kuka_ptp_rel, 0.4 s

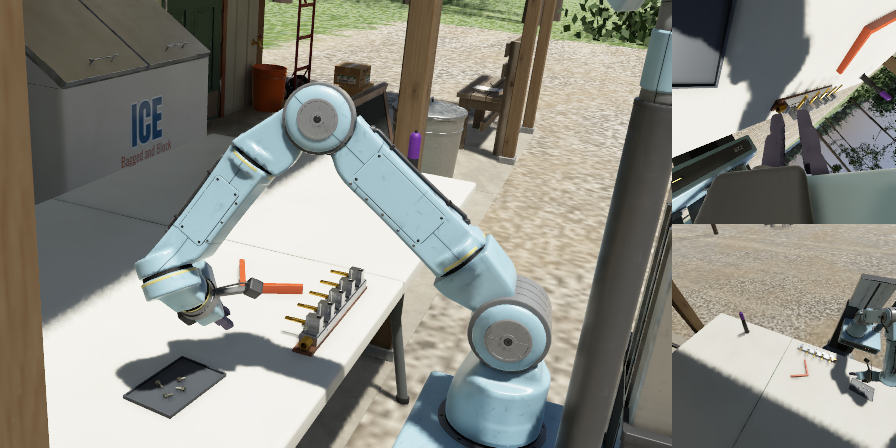R joints -5 44 15 104 -76 86 -7, 523 7 88, -15 -69 -70, 61 -62 48, 14. Torso joints 456. Base. Camera -12 1024 720, 31 -88 -36, -93 -36 9

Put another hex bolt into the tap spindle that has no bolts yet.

PTP_REL {A1 -4.56, A2 5.64, A3 0.70, A4 -7.98, A5 -1.37, A6 7.89, A7 -24.07}
